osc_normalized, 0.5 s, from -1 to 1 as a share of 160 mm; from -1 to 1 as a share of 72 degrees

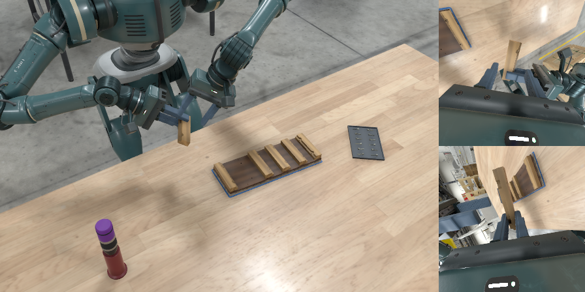R 409 -77 188, 44 75 -50, -25 -43 -87, 15. L 453 -67 234, -25 -44 -86, -44 -74 51, 56. Base. Camera 1199 -473 949, -60 39 -70, 54 84 1

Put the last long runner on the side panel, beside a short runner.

[0.000, 0.000, 0.000, 0.000, 0.000, 0.000, 1.00, -0.022, -0.025, -0.085, 0.000, 0.000, 0.000, 0.18, 0.000, 0.000, 0.000]
